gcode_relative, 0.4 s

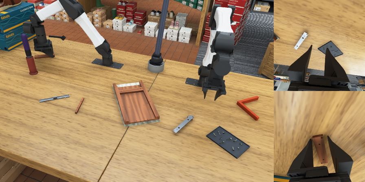R 113 -673 14, 2 1 -100, 81 59 2, 47. L 339 338 117, 24 3 -97, -8 100 1, 41. Camera 1211 289 725, -77 -26 -59, -34 94 3

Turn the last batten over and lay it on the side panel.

T1 G91 G1 X-1.1 Y-1.0 Z3.9 A0.0 B0.0 C0.0 S47.2
